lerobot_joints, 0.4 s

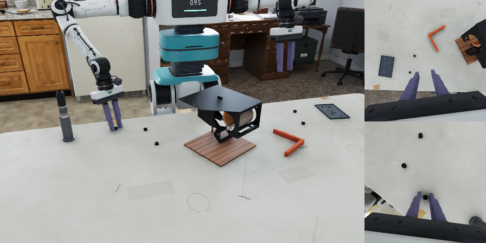R joints 78 89 -120 119 64 -40 8, 323 -386 15, 20 13 -97, 51 -86 -1, 26. L joints 105 78 -100 128 -93 87 -120, 382 332 236, 17 3 -98, 18 -98 0, 40. Torso joints 397. Base. Camera 1528 -378 659, -86 20 -47, 23 97 0
{"right_j1.pos": 78.5, "right_j2.pos": 89.0, "right_j3.pos": -120.5, "right_j4.pos": 118.9, "right_j5.pos": 64.1, "right_j6.pos": -40.4, "right_j7.pos": 8.2, "right_grip.pos": 21, "left_j1.pos": 104.6, "left_j2.pos": 78.2, "left_j3.pos": -99.5, "left_j4.pos": 128.5, "left_j5.pos": -93.3, "left_j6.pos": 87.0, "left_j7.pos": -119.7, "left_grip.pos": 31, "t1.pos": 397.1, "forward.pos": 0.0, "left.pos": 0.0, "turn_left.pos": 0.0}

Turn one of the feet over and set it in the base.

{"right_j1.pos": 79.5, "right_j2.pos": 91.1, "right_j3.pos": -118.8, "right_j4.pos": 120.6, "right_j5.pos": 65.7, "right_j6.pos": -42.9, "right_j7.pos": 6.4, "right_grip.pos": 21, "left_j1.pos": 104.6, "left_j2.pos": 78.2, "left_j3.pos": -99.5, "left_j4.pos": 128.4, "left_j5.pos": -93.3, "left_j6.pos": 87.1, "left_j7.pos": -119.7, "left_grip.pos": 31, "t1.pos": 397.1, "forward.pos": 0.0, "left.pos": 0.0, "turn_left.pos": 0.0}
